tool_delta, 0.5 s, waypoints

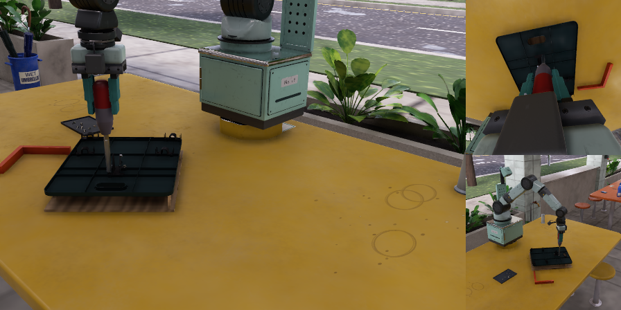R -255 282 898, 0 100 0, -100 0 -5, 35. Camera 479, 1 39 92, 100 -2 0

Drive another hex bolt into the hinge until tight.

R499498502500500500490
